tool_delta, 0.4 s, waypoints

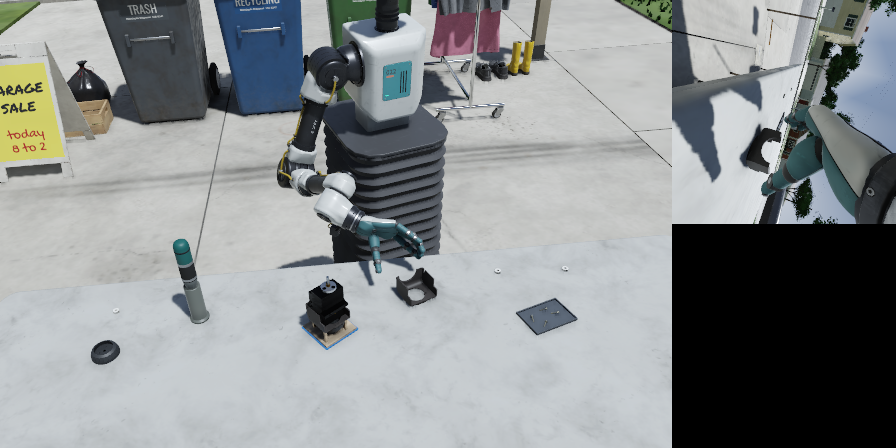R 105 928 1128, 38 49 -78, 90 0 44, 96, tips 15 -12 123, 21 106 124, 4 106 125, -13 107 122, -28 104 102. Base. Camera 1750, -3 58 81, 100 6 0

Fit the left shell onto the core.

R508509555499500500500t500500500i500500500m500500500r500500500 B500500500
